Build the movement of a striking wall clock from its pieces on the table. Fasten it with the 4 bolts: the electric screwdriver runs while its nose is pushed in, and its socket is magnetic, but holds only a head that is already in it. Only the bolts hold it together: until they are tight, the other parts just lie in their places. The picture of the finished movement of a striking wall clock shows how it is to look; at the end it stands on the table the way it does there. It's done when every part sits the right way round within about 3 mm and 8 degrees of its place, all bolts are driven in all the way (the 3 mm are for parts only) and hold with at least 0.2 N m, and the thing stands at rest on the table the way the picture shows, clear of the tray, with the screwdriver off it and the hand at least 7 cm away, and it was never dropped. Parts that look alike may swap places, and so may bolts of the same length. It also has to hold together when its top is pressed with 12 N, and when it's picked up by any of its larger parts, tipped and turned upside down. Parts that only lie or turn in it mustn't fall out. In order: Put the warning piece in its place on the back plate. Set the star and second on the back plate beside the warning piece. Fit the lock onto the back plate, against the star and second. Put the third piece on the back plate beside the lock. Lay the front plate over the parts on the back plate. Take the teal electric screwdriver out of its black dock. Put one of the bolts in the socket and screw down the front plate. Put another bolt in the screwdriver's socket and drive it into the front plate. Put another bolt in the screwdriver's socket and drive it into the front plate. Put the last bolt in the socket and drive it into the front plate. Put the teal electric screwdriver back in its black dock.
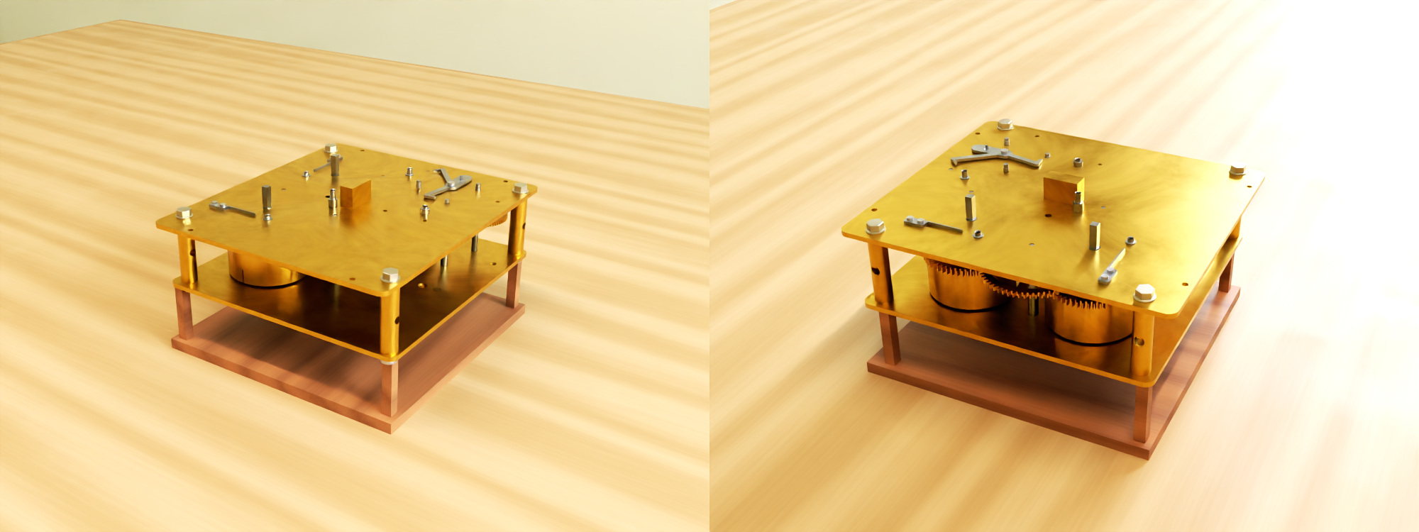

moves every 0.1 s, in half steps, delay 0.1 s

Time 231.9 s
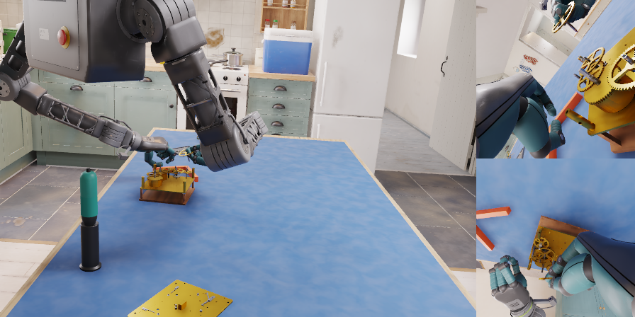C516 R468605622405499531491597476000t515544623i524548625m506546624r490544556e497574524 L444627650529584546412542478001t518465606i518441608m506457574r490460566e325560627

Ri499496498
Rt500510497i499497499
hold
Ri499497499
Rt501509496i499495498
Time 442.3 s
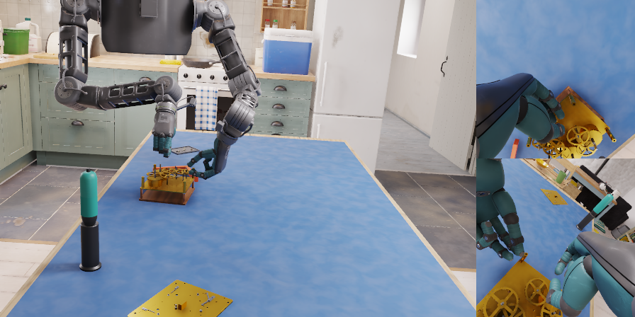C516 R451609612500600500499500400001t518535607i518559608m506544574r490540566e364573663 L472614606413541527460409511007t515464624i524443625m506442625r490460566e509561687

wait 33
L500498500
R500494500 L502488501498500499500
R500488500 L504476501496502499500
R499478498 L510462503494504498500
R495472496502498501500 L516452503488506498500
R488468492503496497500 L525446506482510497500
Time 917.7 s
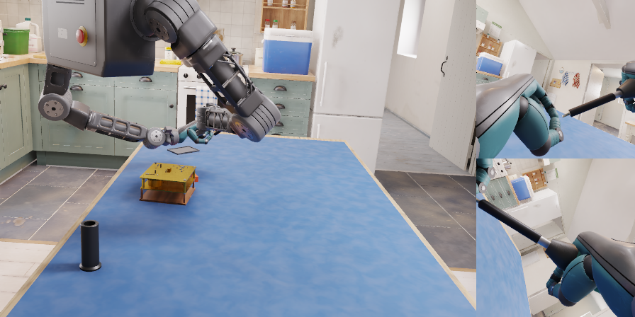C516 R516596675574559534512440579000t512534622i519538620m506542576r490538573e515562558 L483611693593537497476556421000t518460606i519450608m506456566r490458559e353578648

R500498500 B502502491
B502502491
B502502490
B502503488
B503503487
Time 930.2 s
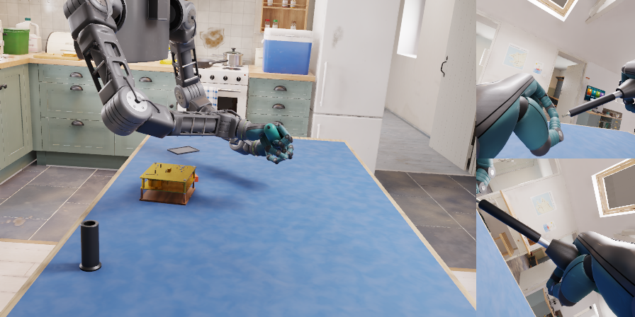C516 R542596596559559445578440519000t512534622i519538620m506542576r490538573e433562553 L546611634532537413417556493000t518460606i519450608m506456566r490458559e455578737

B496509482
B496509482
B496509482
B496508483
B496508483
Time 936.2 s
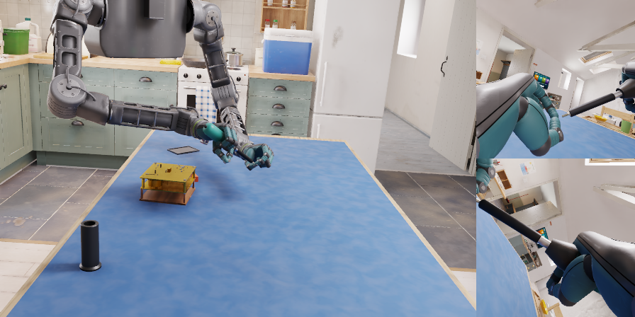C516 R499596577526559423578440480000t512534622i519538620m506542576r490538573e383562589 L520611608488537408423556532000t518460606i519450608m506456566r490458559e489578742

B495505483
B494504483
B494504482
B494505482
B494504483
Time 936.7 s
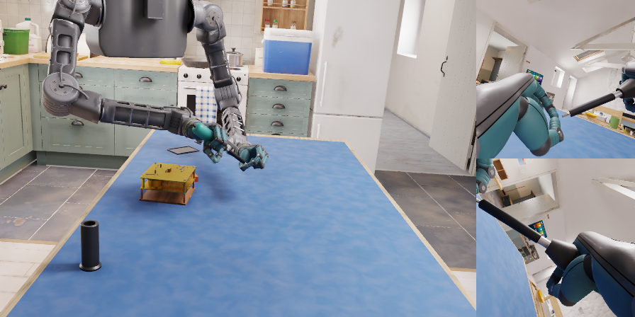C516 R491596575521559422576440475000t512534622i519538620m506542576r490538573e376562595 L514611605482537409426556537000t518460606i519450608m506456566r490458559e492578741

B494504484
B495504484
B496503485
B496502487
B496502489
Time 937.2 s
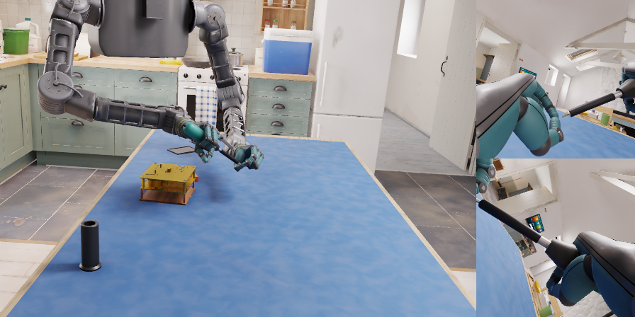C516 R485596574516559421575440471000t512534622i519538620m506542576r490538573e371562601 L509611603477537410428556542000t518460606i519450608m506456566r490458559e495578740

B497502491
B498502492
B498501494
B499501496
hold
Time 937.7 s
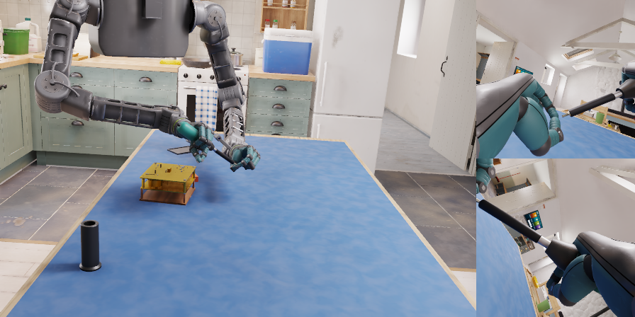C516 R481596574514559420574440469000t512534622i519538620m506542576r490538573e368562604 L506611602474537411429556544000t518460606i519450608m506456566r490458559e496578739

B499500499
B499500497
B498501495
B498501493
B497502491
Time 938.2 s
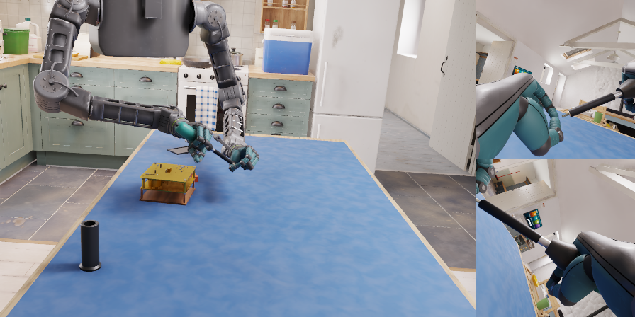C516 R480595574513559420573440468000t512534622i519538620m506542576r490538573e367562605 L506611601473537411430556544000t518460606i519450608m506456566r490458559e497578738

B497502489
B496502487
B495503486
B495503485
B495503484
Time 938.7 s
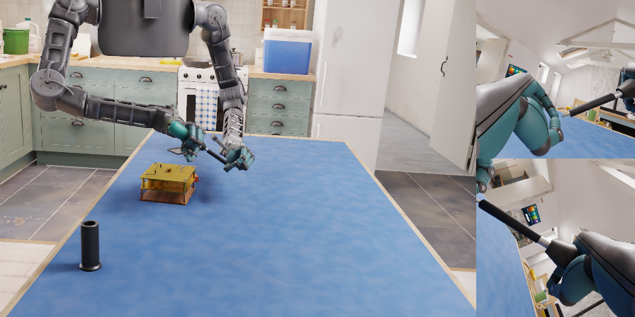C516 R474596573509559420572440465000t512534622i519538620m506542576r490538573e363562610 L501611600469537412432556548000t518460606i519450608m506456566r490458559e498578737

B495502483
B495502482
Ri505478484 B495503482
B494503482
B494502483
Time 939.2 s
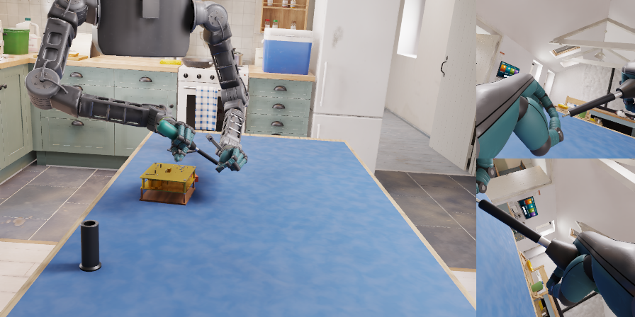C516 R466596572504559419569440460000t512534622i519538620m506542576r490538573e357562616 L494611597463537415435556552000t518460606i519450608m506456566r490458559e500578735

B495502483
B496502484
B496502485
B496501487
B497501488
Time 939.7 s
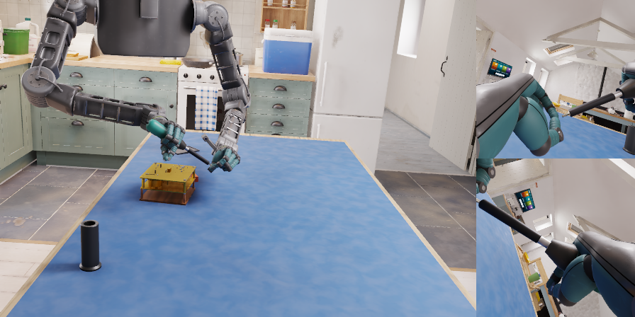C516 R457596572499559419567440456000t512534622i519538620m506542576r490538573e351562623 L487611595458537417438556556000t518460606i519450608m506456566r490458559e502578732

B497501490
B498501492
B498501494
B499500495
hold
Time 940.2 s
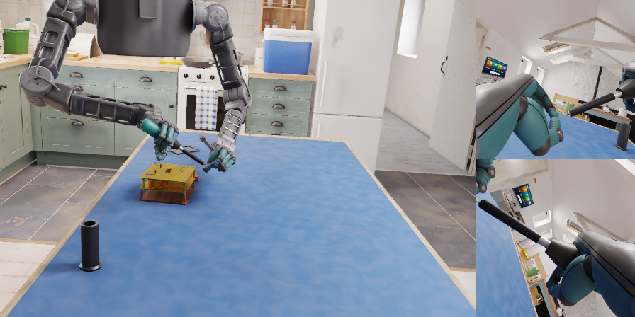C516 R453596572497559419566440454000t512534622i519538620m506542576r490538573e349562626 L484611595456537418440556557000t518460606i519450608m506456566r490458559e503578731

B500501498
B499501495
B497501491
B496501487
B496501485
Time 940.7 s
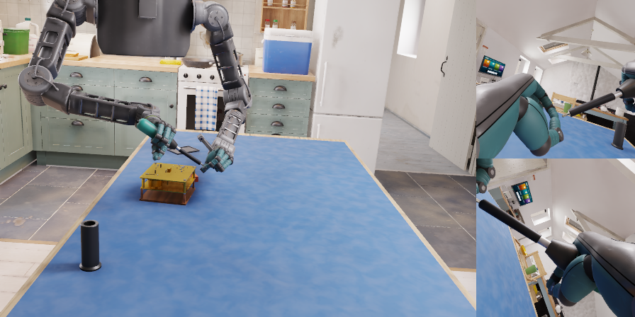C516 R450596572495559419564440452000t512534622i519538620m506542576r490538573e347562629 L481611594454537419442556559000t518460606i519450608m506456566r490458559e503578729

B496501485
B497501487
B498501491
B499500495
hold
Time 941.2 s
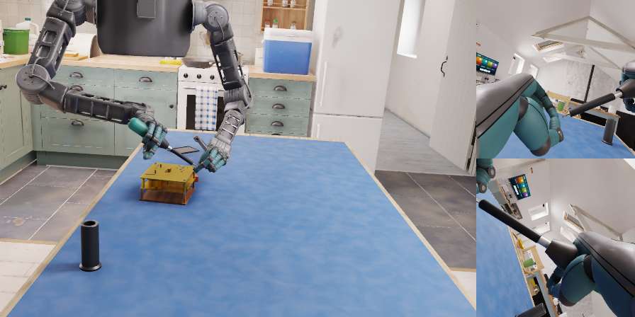C516 R444596573492559420562440450000t512534622i519538620m506542576r490538573e344562633 L477611593451537421444556561000t518460606i519450608m506456566r490458559e504578727

hold
hold
hold
hold
hold
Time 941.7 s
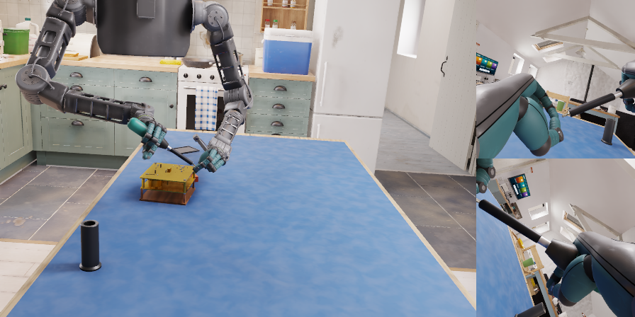C516 R444596573492559420562440450000t512534622i519538620m506542576r490538573e343562633 L476611593450537421444556561000t518460606i519450608m506456566r490458559e504578727

hold
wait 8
R499498498501500502500 L506498502
R497496495498498506500 L518496503
R496492493497494510500 L531488507501502498500
R493490488495490515500 L539474509502504499500
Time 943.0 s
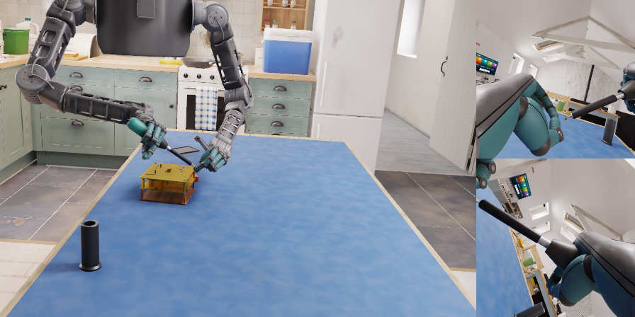C516 R444595572491558419564441450000t512534622i519538620m506542576r490538573e343562633 L478611593450537421444556561000t518460606i519450608m506456566r490458559e505577727

R489488482493488523500 L536454511506508495500
R486486477491486529500 L529436509509514492500
R486484477491484531500 L515422506510518488500t500497499i500502499m500500501r500501501
R485484479491482531500 L499416504513522485500t500499499i500498499m500500502r500501503
R484484483490482528500e475464478 L484418506516524482500t500502500i499494500m500499504r500501505
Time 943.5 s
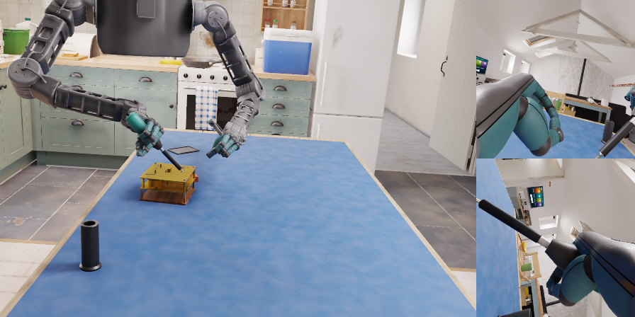C516 R441592567489549414580453463000t512534622i519538620m506542576r490538573e338556629 L486598596446544429453555569000t518460606i519450608m506456566r490458559e517571732

R486484485490482528500 L480424504517526478500t500503500i499493500m500500505r500501506
R489482488490482528500 L480436504518524476500t500504500i499494500m500500504
R490480497490480528500 L480446504518522474500t500503500
R490476505490480528500 L475458505519520472500t500503500i500497500m500500502
R492474512488478526500 L475468505517520472500
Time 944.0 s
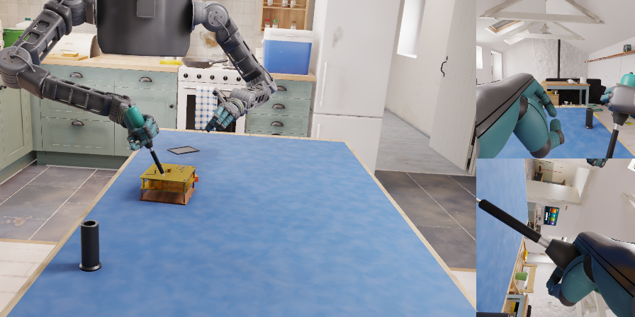C516 R438587564493537407595473482000t512534622i519538620m506542576r490538573e332548624 L480581598444565449480549585000t517464606i518442607m507456572r490460566e527564730

R496474522487476523500 L475478505517518470500t500502500m500500502
R498472535487476521500 L475490505516514467500
R500470548485476521500e471468491 L471504506516512467500t500502500i499499500m500501501
R503466559485474516500 L471516506514510467500t500501500
R506468564483474514500 L473530507513508464500
